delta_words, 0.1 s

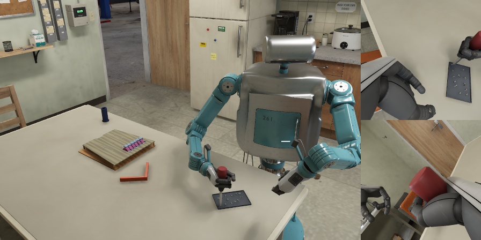R 209 760 1014, 96 3 -27, -28 9 -96, 0, tips 35 64 103, 20 38 67, 5 38 66. L 345 721 939, -10 68 73, 66 -50 56, 14, tips 15 -26 124, 15 -68 125, 7 -44 74. Base. Camera 899, -1 43 90, 100 3 0

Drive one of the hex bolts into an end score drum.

R right 2 down 1 away 11 ccw 9 tipright 1t499502498i501510491m500508493 L right 0 close 1t500500500i500500500m500500500 B500500500
